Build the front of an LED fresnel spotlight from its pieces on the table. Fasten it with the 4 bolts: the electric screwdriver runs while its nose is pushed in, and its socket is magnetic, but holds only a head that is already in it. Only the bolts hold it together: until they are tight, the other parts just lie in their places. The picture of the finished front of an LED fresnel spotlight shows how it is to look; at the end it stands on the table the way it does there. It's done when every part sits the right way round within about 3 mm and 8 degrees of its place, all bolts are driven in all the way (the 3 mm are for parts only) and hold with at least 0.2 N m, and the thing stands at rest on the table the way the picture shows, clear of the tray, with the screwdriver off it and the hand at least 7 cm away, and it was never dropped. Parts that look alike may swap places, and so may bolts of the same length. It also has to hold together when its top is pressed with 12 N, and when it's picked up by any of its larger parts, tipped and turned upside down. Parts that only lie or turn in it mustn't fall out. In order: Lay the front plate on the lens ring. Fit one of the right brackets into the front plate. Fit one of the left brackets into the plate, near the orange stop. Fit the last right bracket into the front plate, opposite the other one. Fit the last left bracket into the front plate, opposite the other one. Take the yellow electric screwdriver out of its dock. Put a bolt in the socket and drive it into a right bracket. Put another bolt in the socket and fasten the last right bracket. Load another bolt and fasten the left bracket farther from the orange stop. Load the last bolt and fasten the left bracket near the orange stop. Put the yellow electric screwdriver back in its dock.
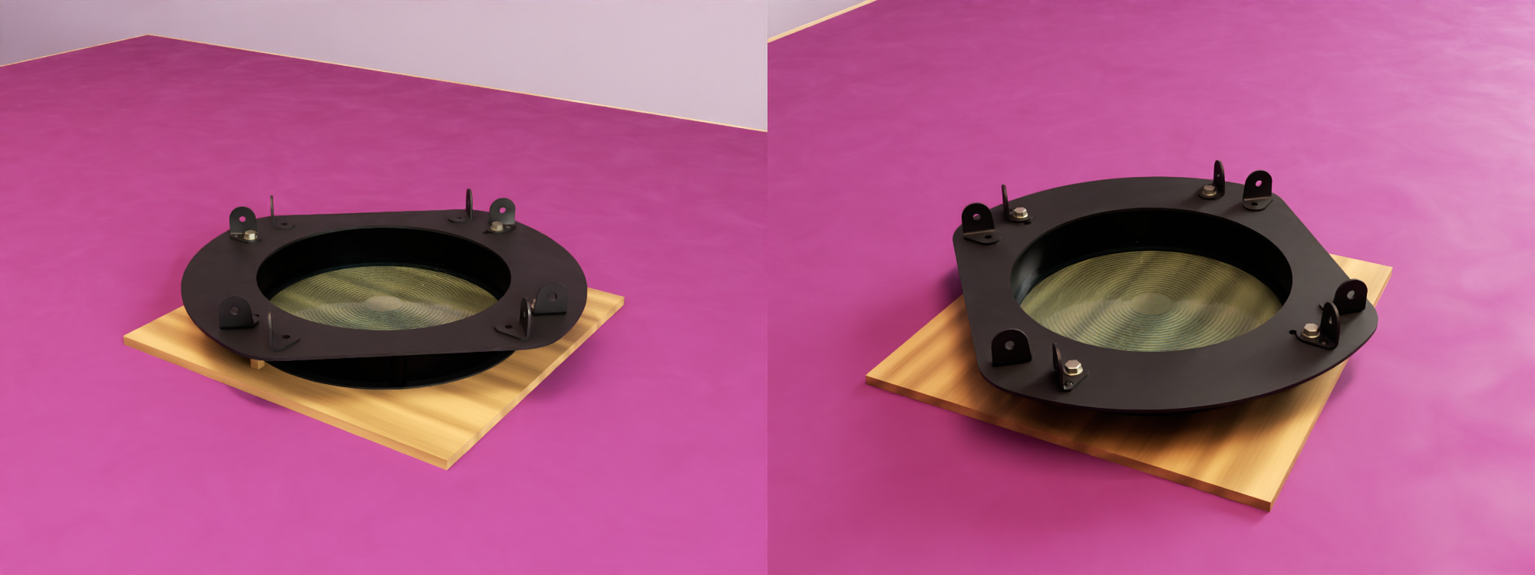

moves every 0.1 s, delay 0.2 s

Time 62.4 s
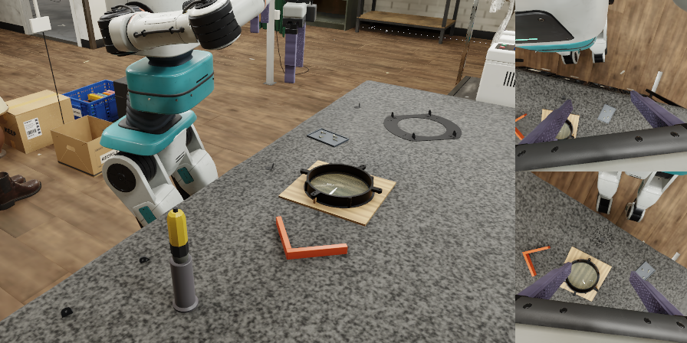C529 R523589539499600501515500599128e483547480 L498575602499600501515499599128e515531671

R502500507 L498500505 B500500578
R502500505500499499500 L498500504500498500500 B500500581
R501500505500499499500 L499500503 B500500583
R500500504500499500500 L499500503 B500500583
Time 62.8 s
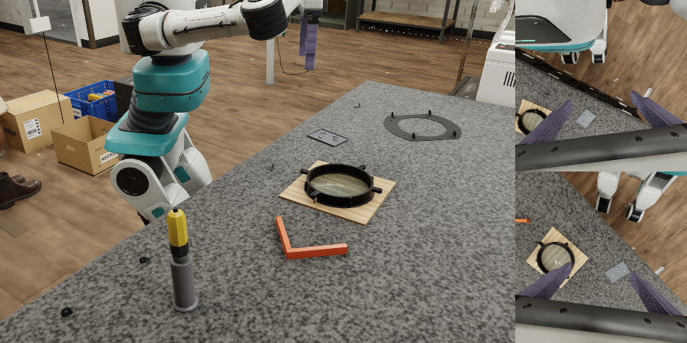C529 R532589566499600500489500599128e506547499 L490575620499600500489499599128e491531692

R500500502500499500500 B500500583
R500500501 B500500583
B500500582
R500500499 B500500580
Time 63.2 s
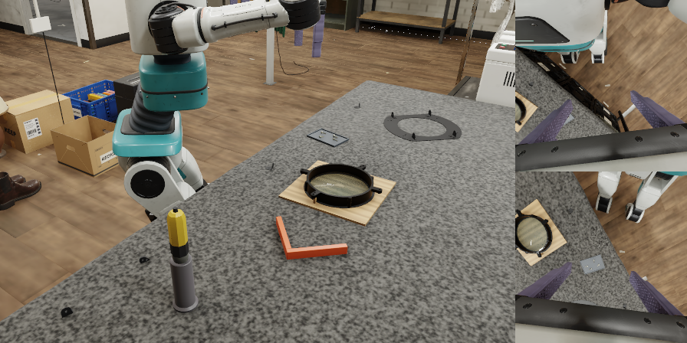C529 R533589596499600500463500593128e525547524 L479575637499600500464499593128e461532706

R500500498 L500500499 B500500578
R501500497500501500500 L501500498 B500500576
R501500496 L502500498500501501500 B500500572
R502500495500501500500 L504500498 B500500567
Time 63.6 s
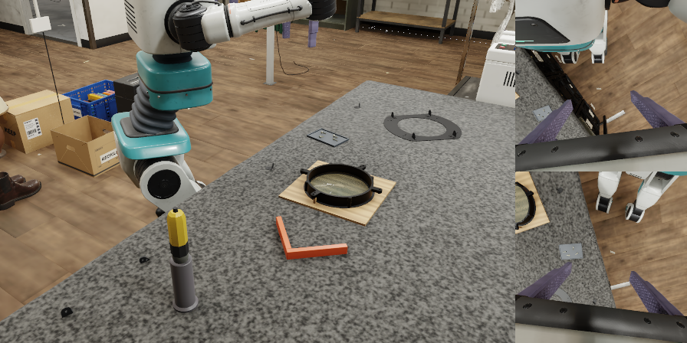C529 R527589621499600499443500582128e536547550 L465575648499600500443499582128e431532711

R503500493500502500500 L505500497500502500500 B500500563
R503500493500502500500 L505499497 B500500558
R503500492500502500500 L505499497500502500500 B500500552
R504500492500503500500 L506500497500503500500 B500500546
